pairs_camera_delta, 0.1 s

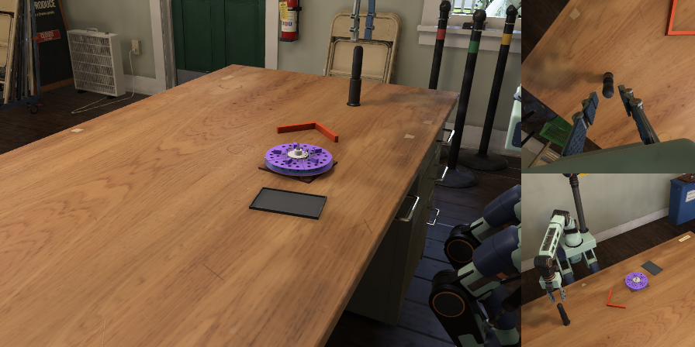R 326 -451 1604, 0 90 43, -81 25 -53, 48. Base. Camera 509, 1 -91 -42

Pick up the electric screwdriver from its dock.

position x=+0 y=+0 z=+1 | base forward=+0 left=+0 turn_left=+0.0
